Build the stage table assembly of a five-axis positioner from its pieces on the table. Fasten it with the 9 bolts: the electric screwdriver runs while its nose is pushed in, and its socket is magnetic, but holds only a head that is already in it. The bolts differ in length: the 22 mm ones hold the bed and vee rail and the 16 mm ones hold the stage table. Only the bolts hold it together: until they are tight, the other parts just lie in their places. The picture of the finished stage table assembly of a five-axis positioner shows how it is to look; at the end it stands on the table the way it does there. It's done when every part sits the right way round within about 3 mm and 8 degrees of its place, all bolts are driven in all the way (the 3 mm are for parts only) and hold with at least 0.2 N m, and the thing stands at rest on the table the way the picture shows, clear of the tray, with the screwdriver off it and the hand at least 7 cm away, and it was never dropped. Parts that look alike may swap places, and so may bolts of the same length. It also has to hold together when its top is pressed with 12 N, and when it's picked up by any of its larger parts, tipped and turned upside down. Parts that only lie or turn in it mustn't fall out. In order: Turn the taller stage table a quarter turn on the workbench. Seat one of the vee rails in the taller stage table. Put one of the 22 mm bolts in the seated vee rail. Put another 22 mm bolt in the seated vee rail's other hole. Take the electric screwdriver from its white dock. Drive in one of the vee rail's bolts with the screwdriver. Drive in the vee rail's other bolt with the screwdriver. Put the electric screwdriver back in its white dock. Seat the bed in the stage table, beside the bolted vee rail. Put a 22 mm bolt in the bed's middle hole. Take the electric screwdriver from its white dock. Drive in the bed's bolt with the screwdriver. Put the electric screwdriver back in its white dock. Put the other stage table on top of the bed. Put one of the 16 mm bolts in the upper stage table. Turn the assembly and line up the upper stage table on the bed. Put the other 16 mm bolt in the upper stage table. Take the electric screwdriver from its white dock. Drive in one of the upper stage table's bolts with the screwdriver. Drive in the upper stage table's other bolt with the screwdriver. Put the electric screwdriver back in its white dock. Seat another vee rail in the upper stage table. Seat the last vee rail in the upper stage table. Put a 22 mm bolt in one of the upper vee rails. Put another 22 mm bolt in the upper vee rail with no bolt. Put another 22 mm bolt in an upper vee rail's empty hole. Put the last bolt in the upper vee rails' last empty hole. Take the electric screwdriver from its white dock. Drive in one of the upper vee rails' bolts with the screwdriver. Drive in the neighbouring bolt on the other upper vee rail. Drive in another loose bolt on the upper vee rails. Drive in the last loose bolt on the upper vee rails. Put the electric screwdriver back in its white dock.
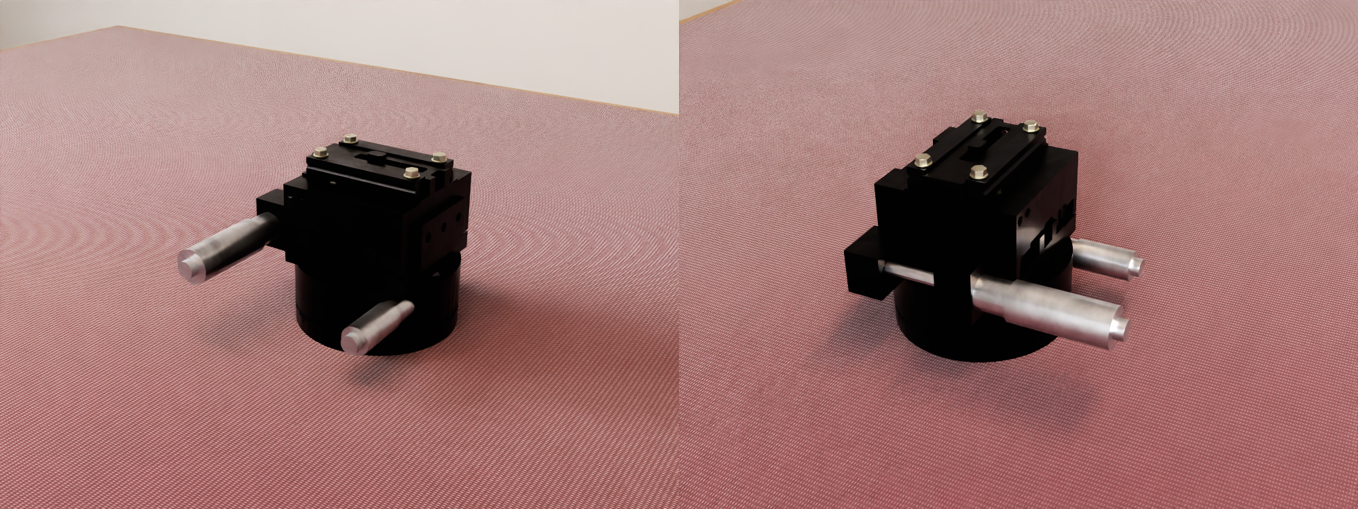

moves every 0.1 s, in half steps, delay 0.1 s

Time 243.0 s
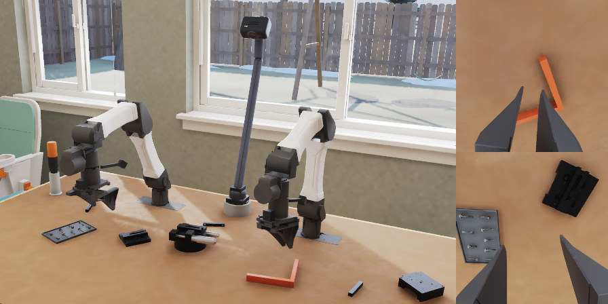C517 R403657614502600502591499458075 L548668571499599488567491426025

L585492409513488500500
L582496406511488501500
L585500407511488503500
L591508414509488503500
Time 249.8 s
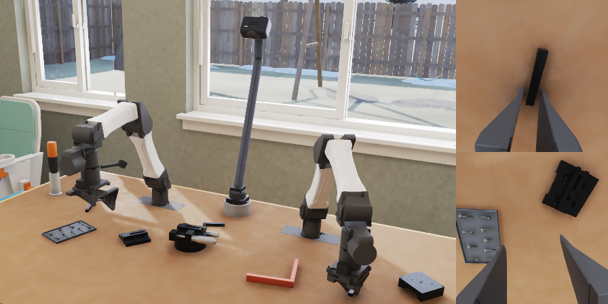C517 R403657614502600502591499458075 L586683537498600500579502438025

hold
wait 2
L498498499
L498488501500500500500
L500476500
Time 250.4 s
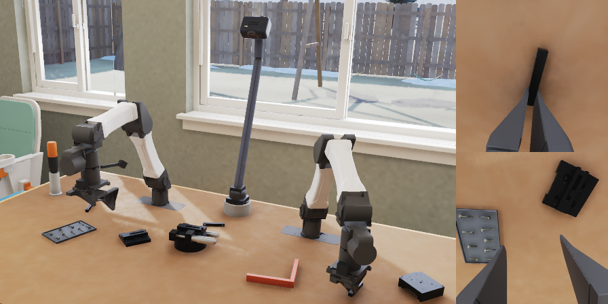C517 R403657614502600502591499458075 L586683537498600500578502438010

L498464499
L496454495
L499452496
L499460496
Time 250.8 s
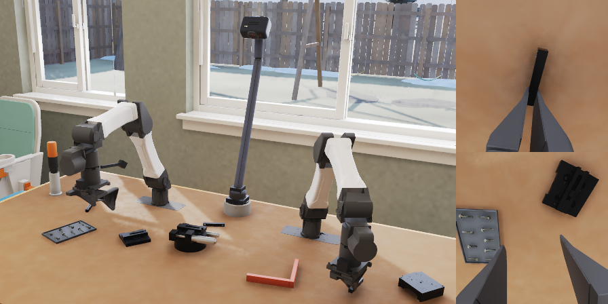C517 R403657614502600502591499458075 L586679537498600501578502438010

L499472498
hold
hold
L498490499
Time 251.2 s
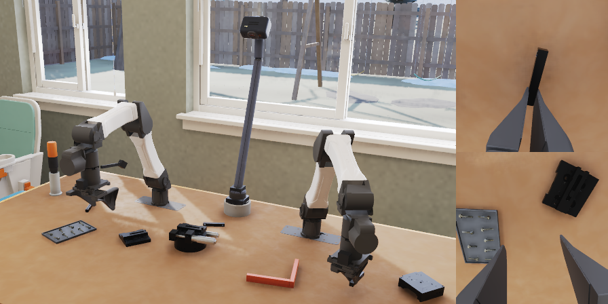C517 R403657614502600502591499458075 L586675537498600501579502438010

hold
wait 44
R500500500500500500487
R507494504499492502500 L489490499496500501500
R519482507499478504477 L472486498495502506500
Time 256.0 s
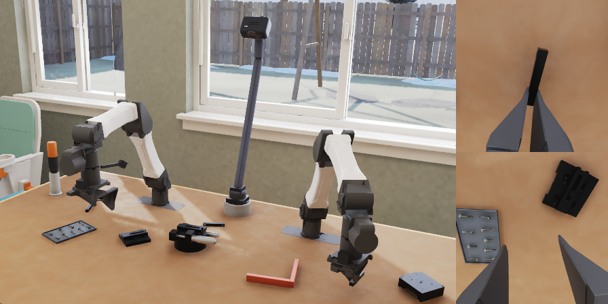C517 R403657614501600502591500458062 L586674537499600501579501438010

R527472513498466507500 L451484498495502510500
R534466515496458507486 L435482499494502514500
R537464518496456507500 L415478503491502517500
R537464520497456509490 L398474508490504522500
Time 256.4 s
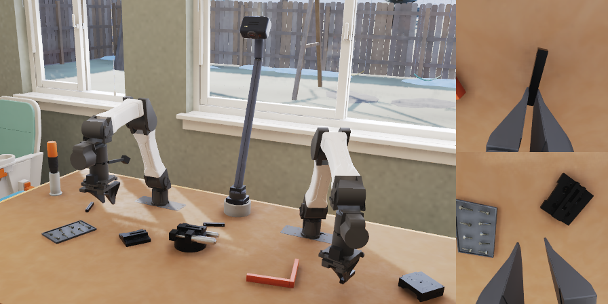C517 R407652615498600500597502476034 L578672536492600498577505437010

R536464521497454509500 L383470515491504526500
R536466521497454509500 L379468520492506530500
R532468522499454509500 L379466529495506531500
R532470522499454509500 L380466539497506532500
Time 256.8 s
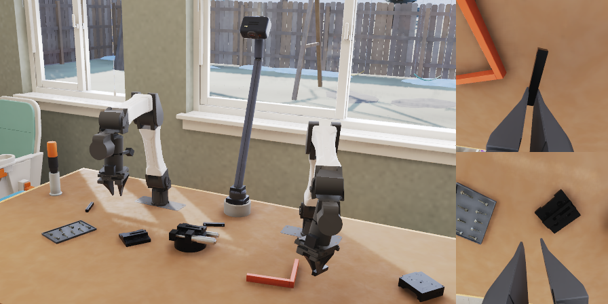C517 R414647618493600497600507503024 L558668539476597493574514434010

R529472518499454511500 L384464544499508532500
R527474513497454511500 L387460549499508532500
R524476509497454511500 L390456552501510531500
R523476506497456509500 L393454560504510532500
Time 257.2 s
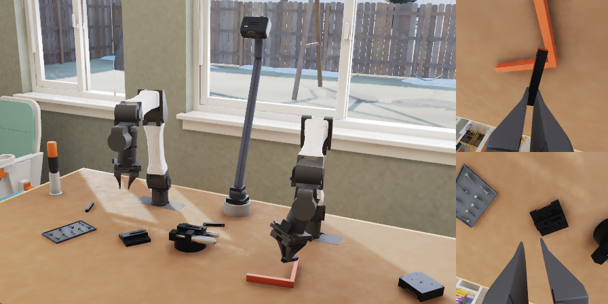C517 R418642621488599493595513529024 L538663546458591495567527431010

R523476501497456509500 L395454566506512532500
R525476499497454511500 L398452569507514531500
R524478497497454511500 L398450563509514531500
R524478497497454511500 L392450552512516532500
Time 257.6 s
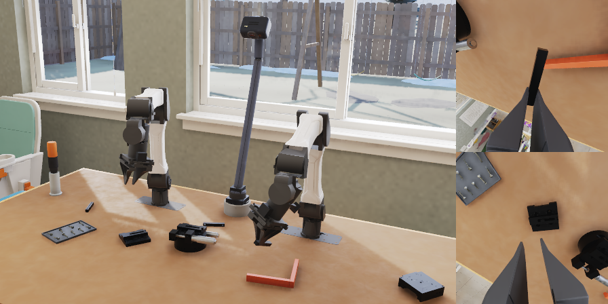C517 R423638621485598487583519553024 L521655557443582502556541427010

R525476494497456511500 L388448545514518531500
R525476494498456513500 L384442539516518531500
R527476494498454513500 L383444540515520529500
R528474496498454513500 L383448542519520528500
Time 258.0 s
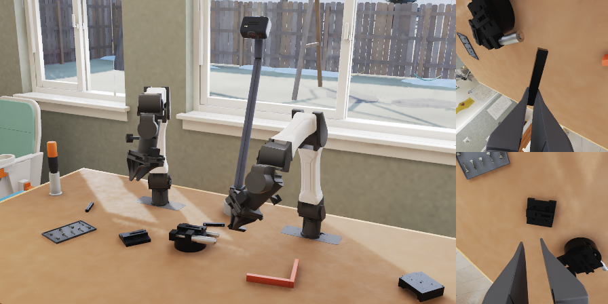C517 R427634619482597482565525572024 L502647564430570514540555427010

R529474498497454511500 L385452548520522525500
R529476498498454513500 L387450553522522525500
R529476498498454513500 L391448560522524525500
R530476497496456514500 L398446569524526524500
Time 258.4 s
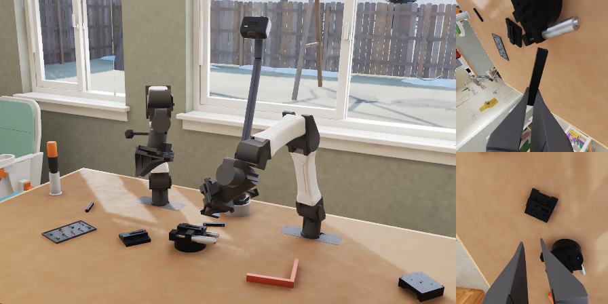C517 R432630618481595475541530586024 L483639572424557531522568430010

R531476499496456514500 L406446577523528522500
R531476499496456514500 L414448583525528520500
R532476496496456514500 L425454582524528516500
R534474496496456514500 L435460576521526514500
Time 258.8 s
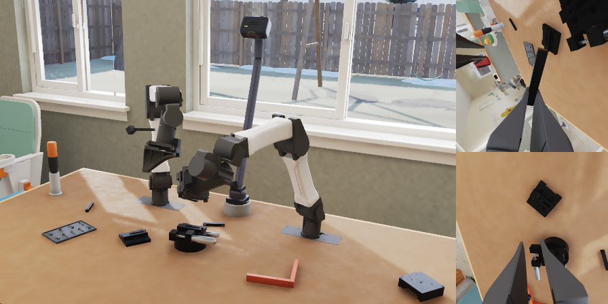C517 R437626618481593468515534593024 L468631585424542550503579438010

R536476495496456516500 L448466564518522511500
R538478495496456516500 L461470552515518508500
R539480492495456516500 L470476540512516507500
R542482487495456516500 L477480534510512505500
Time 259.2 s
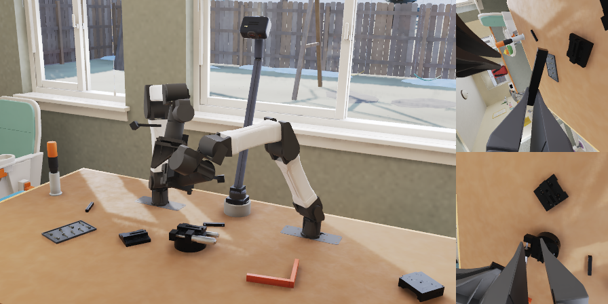C517 R444622617482591462487536592024 L459626595429533562492584446010

R546486486495456516500 L485486526507508504500
R550488485495456516500
R554490486495456516500
R556488485495456516500 L497494503
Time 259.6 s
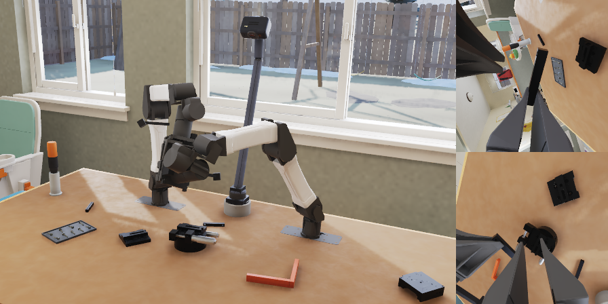C517 R452620614485588455460536584024 L457625599431530566489585449010

R557488489495458516500
R556490491494460514500
R551492495494464514500
R543494495495470512500
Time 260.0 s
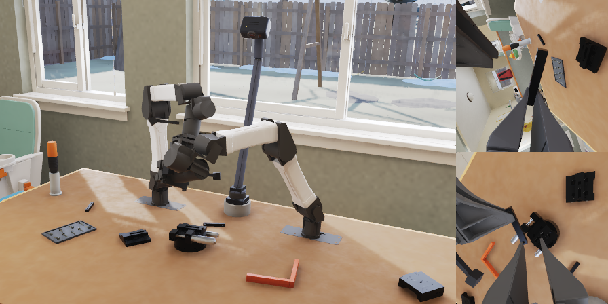C517 R461618612489585449438534571024 L457625599431530566489585449010

R529494498497480509500
hold
R506500500
R504500499
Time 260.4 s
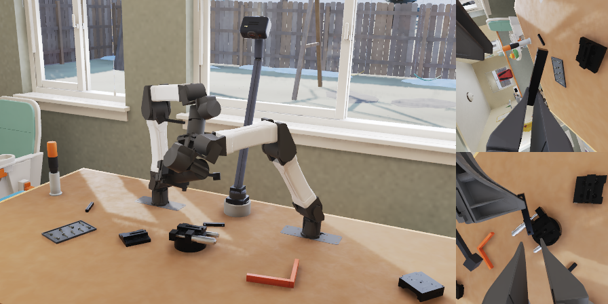C517 R465617612491584447429532563024 L457625599431530566489585449010

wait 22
R500504494498498501500
R498512486498498499500
R498520480495498497500
R493524477494498495500
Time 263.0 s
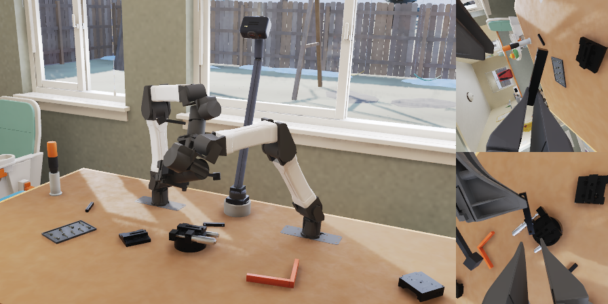C517 R466618611491584446429532562024 L457625599431530566489585449010

R491524476494498495500
R489522476494498495500
R491522478
R492520481495498497500
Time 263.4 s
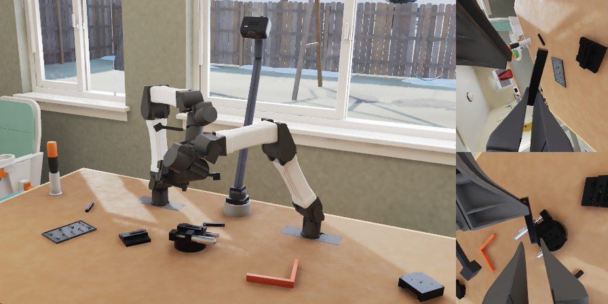C517 R464622607493582444429536560024 L457625599431530566489585449010

R494514487
hold
hold
R500500500499500498500
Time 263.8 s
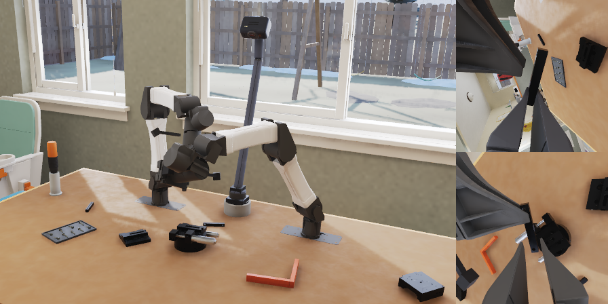C517 R463625604494581442429537559024 L457625599431530566489585449010

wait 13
R499508496
R500518492501500498500
R501522489
R503520489
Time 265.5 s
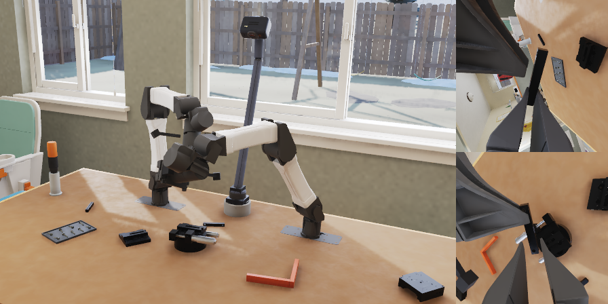C517 R463626604495581442429538559024 L457625599431530566489585449010

R501516491
hold
hold
hold
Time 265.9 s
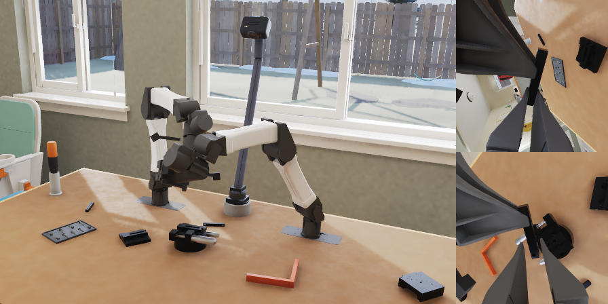C517 R464628603496581442429539559024 L457625599431530566489585449010

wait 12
R501506498502500501476
hold
hold
hold
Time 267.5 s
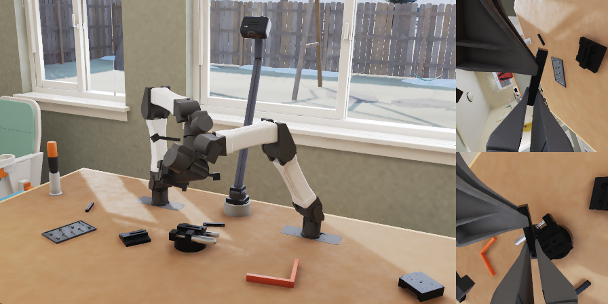C517 R464629603495581442429538559010 L457625599431531566489585449010

R499504498500500500500
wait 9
R499500496 L499498502
R499498496498500501500 L497502503502502501515
R501496496 L497502505502502499514
hold
hold
hold
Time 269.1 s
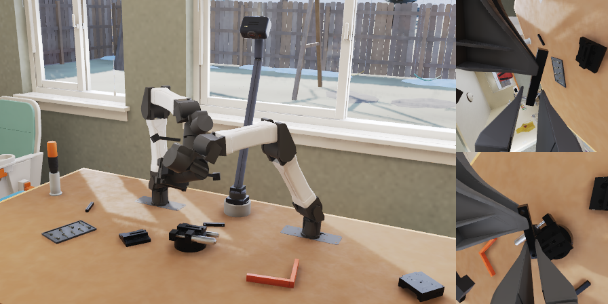C517 R464629602495582442429538559010 L457625599431531566489585449024

hold
L500500500
L506496492
L516492485
L524490476501500502500
L528488468501498502500
L527490467500496500500
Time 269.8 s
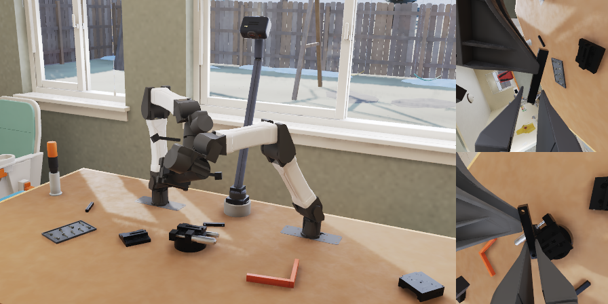C517 R464629602495582442429538559010 L459624597432530566489585449024

L526488469
L523486474
L519488480
L513492488
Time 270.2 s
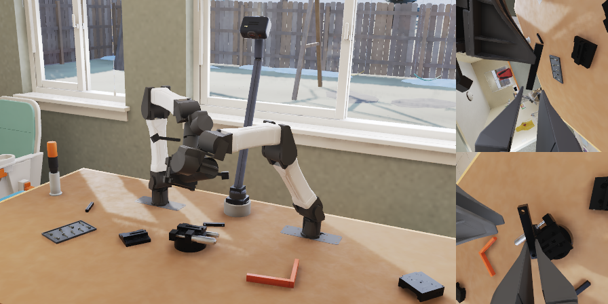C517 R464629602495582442429538559010 L464622591430531565490585449024

hold
hold
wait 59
L504498499496498501500
L518492503486498502500
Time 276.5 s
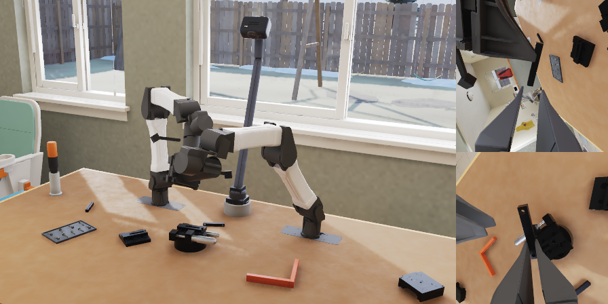C517 R464629602495582442429538559010 L465621590430531565490585449024

L536486508473498502500
L552478513463498501500
L565476516456498501500
L572482518454498501500
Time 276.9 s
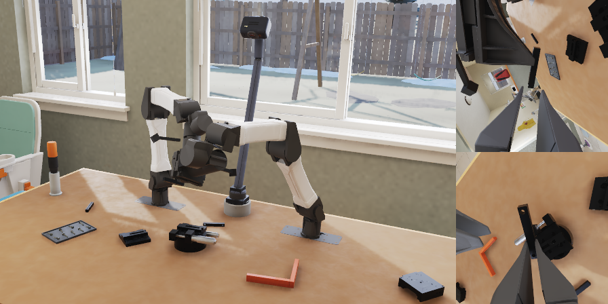C517 R464629602495582442429538559010 L470619591430538560490578439024

L576490517454498499500
L578496516453498498500
R501500496499504496500 L579498512453498498500
R506510494505512490500 L583498510453498498500
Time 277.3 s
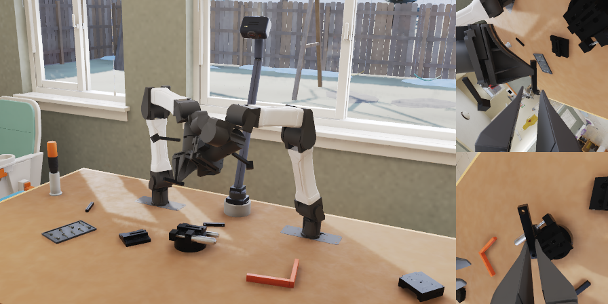C517 R464629602495582442429538559010 L482617594429552547490559420024

R512520492512520484500 L585500512455498495500
R514526492515528481500 L587506511455498495500
R515528493517532480500 L586510509456500494500
R515530495518534482500 L585514510458500494500
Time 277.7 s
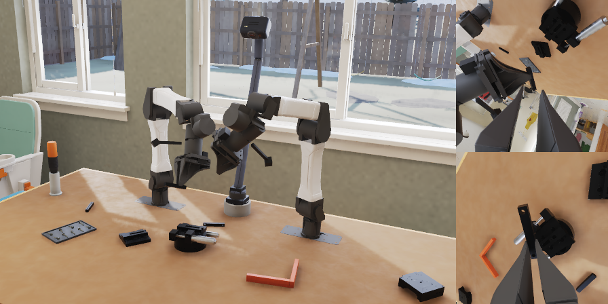C517 R465633602496586448438538568010 L496617596429564530492535407024

R518530497519534482500 L579514505460498493500
R516532499520536483500 L568514502467498493500
R517532501520536483500 L554514500473498494500
R517534501521538485500 L542512502480500496500
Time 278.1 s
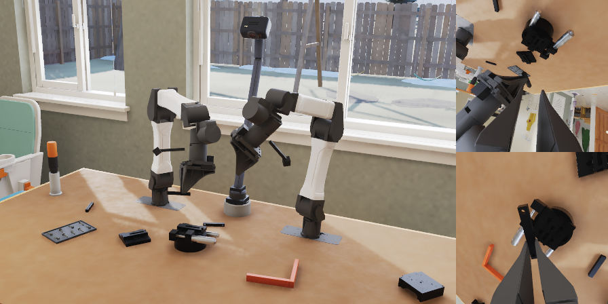C517 R468638602496592460457535583010 L510619597432572513494512401024

R518534503519538486500 L532510501486498496500
R521534506519538488500 L517504501491500499500
R519532509520538490500
R517532509520540492500
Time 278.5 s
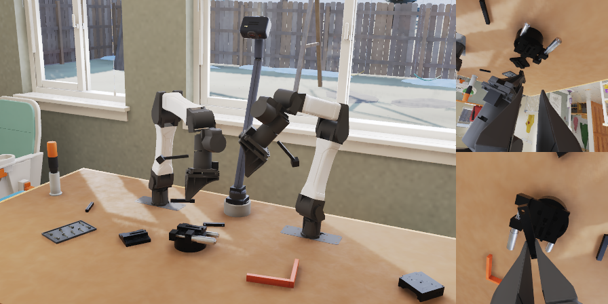C517 R472645603497596473479526594010 L515620597433574506494503400024

R520532511520540492500
R519534513519540494500 L504502499
R519534515519538494500
R519534513520540496500
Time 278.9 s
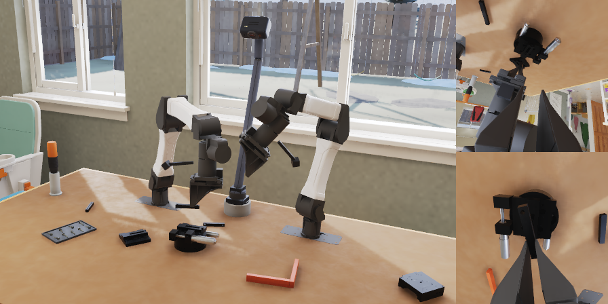C517 R475651605497599486503514599010 L516620597433574506494503400024

R518536511518536497500
R512538507512526498500
R506540505508516500500
R500534500
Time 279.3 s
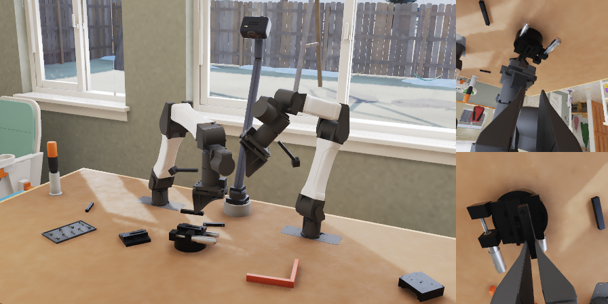C517 R478657608497600497524503597010 L516620597433574506494503400024

R496528501
R496518501
hold
hold
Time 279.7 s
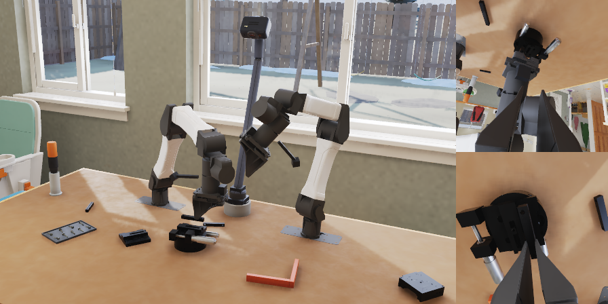C517 R478662608497600498526502596010 L516620597433574506494503400024

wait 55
R498508499
R496516495499502498500
R496520493
R498522492
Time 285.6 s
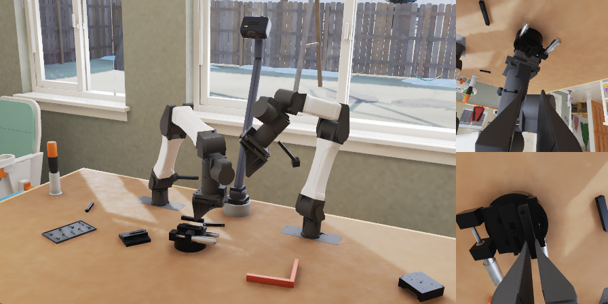C517 R478663607498600498527502596010 L516620597433574506494503400024

R500516494
hold
R498506499500500500500
hold
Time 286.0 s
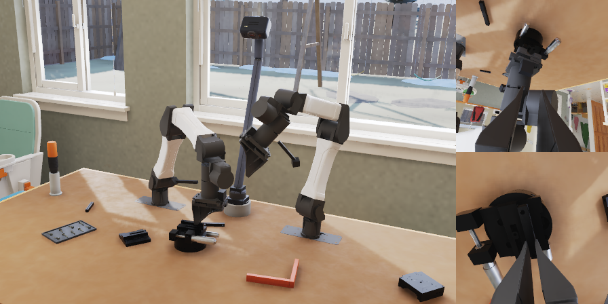C517 R478666606498600498527503596010 L516620597433574506494503400024

hold
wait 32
R499500496
R498502494
R500502492
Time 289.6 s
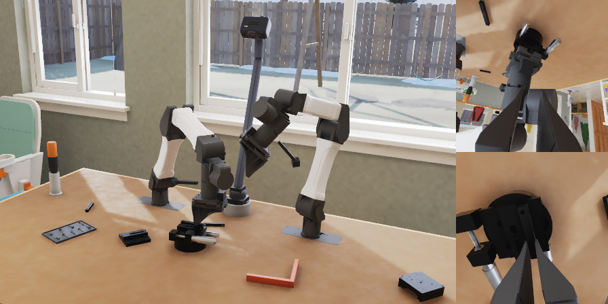C517 R478666606498600498527502596010 L516620597433574506494503400024

hold
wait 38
R501502496
R501502496500500500514
R498502494500502500507
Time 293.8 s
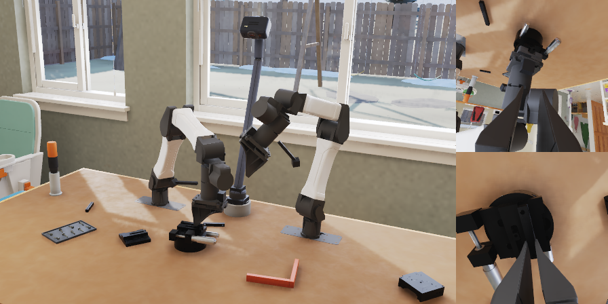C517 R478667606498600498527502596010 L516620597433574506494503400024

hold
hold
R501500498
R499490498
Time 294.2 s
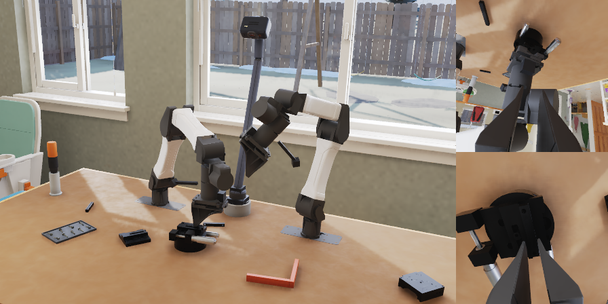C517 R478666606498600498527502596017 L516620597433574506494503400024

R496480499
R496474501500500500500
R498474501
R499474498
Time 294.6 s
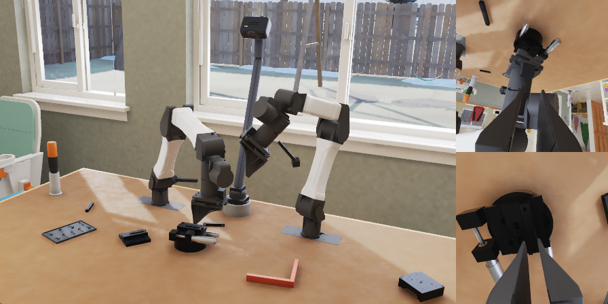C517 R478664606498600499527502596017 L516620597433574506494503400024

R499476496
R499482498
R499490498
hold
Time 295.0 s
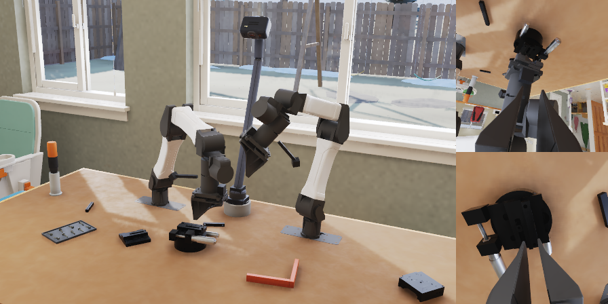C517 R478661606498600498527502596017 L516620597433574506494503400024

hold
hold
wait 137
R498496499500500500503
R487496500498502501500
